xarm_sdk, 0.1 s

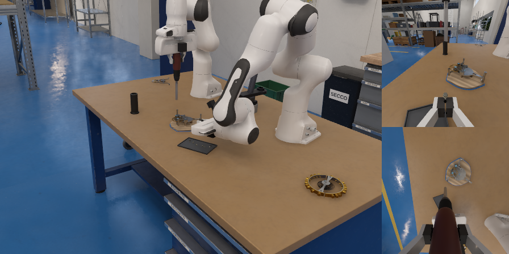R 486 31 346, 0 0 -100, -100 -7 0, 35. L 458 190 102, 18 -98 -11, -98 -18 0, 2. Camera 1313 1358 713, -52 -76 -40, -83 56 2
right.set_servo_cartesian([486.1, 30.6, 345.7, 179.7, -0.1, -86.1])
right.set_gripper_position(372)
left.set_servo_cartesian([458.5, 190.5, 102.1, -179.9, -83.8, -80.0])
left.set_gripper_position(18)

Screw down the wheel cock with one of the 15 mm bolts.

right.set_servo_cartesian([474.3, 85.2, 345.7, 179.7, -0.1, -87.1])
right.set_gripper_position(0)
left.set_servo_cartesian([458.4, 190.6, 102.0, -180.1, -83.9, -79.8])
left.set_gripper_position(0)
